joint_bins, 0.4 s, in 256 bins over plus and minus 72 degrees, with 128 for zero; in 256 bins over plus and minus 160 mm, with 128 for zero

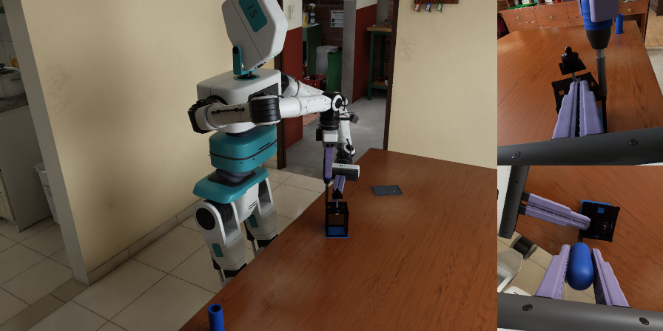R joints 106 15 -102 97 -75 81 51, 412 -14 990, -1 -1 -100, 48 -88 0, 32. L joints 54 51 -92 104 -7 15 -119, 439 3 885, 27 -92 -28, -96 -28 0, 2. Torso joints 385. Base. Camera 1050 -1384 1700, -53 74 -41, 82 56 -5

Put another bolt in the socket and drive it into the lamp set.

127 128 127 128 127 127 128 43 127 127 129 127 128 129 127 0 128 128 128 128
